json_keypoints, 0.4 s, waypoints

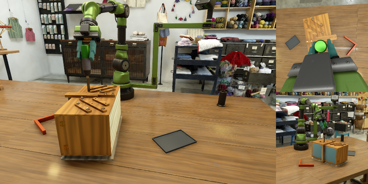R 428 -5 318, 56 12 -82, 19 -98 -1, 35. Camera 1021 324 400, -93 -19 -33, -21 98 1
{"arm": {"points": [360.9, -18.6, 416.2, 422.8, 22.7, 318.1, 433.3, -31.7, 317.4]}}

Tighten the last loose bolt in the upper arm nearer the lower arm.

{"arm": {"points": [359.9, -15.9, 432.2, 422.5, 20.4, 333.8, 431.1, -24.3, 333.3]}}
